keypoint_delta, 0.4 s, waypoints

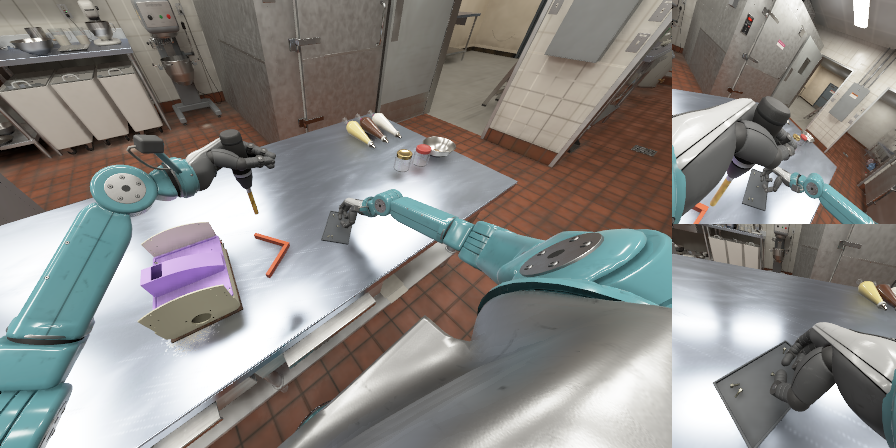R 16 590 556, -49 86 -13, -24 1 97, 2, tips 18 34 107, 18 59 108, 7 44 75. L -132 234 391, 95 24 19, 19 3 -98, 0, tips 15 -43 122, 21 -47 124, 5 -41 122. Base. Head -36 47. Camera 613, 0 73 68, 100 0 0

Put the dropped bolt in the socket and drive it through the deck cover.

R493520495498499504499499505t500500500i500500500m500500500 L500499500500501500500501500t511468482i496532479m501507495 B500500500
